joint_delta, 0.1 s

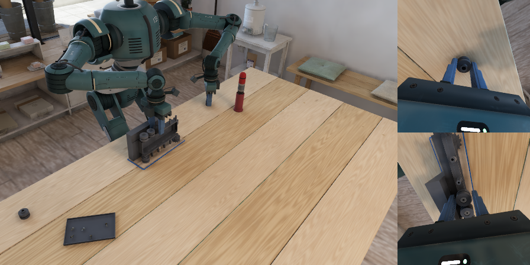R joints 91 54 -96 111 -91 86 -35, 427 -226 123, 0 0 -100, 100 4 -1, 36. L joints 81 56 -107 126 -109 73 -61, 334 205 18, 0 0 -100, -71 70 0, 29. Torso joints 337. Base. Camera 1177 -890 850, -51 62 -60, 75 66 4

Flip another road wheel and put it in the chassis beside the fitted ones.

R506501504501506507500500 L507504505506508506499491 B500500500
